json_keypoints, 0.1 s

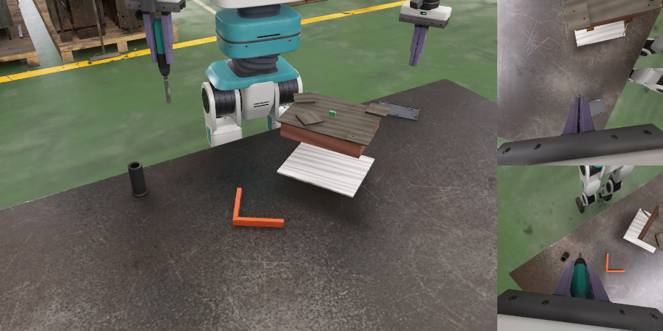R 404 -395 382, 0 0 -100, 54 84 0, 27. L 422 363 267, -1 2 -100, -80 -60 -1, 2. Base. Camera 1435 -548 802, -76 28 -59, 35 94 0
{"right": {"points": [403.9, -395.1, 502.3, 391.6, -414.3, 382.2, 417.0, -375.0, 382.4]}, "left": {"points": [422.8, 360.6, 387.4, 413.4, 356.6, 267.4, 430.6, 369.6, 267.5]}, "base": [0.0, 0.0, 0.000]}

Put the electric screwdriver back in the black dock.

{"right": {"points": [420.3, -375.6, 504.7, 415.0, -384.1, 384.7, 425.2, -366.8, 384.8]}, "left": {"points": [408.3, 379.8, 385.8, 399.9, 375.3, 265.8, 415.5, 388.0, 265.9]}, "base": [0.6, 0.1, -0.001]}
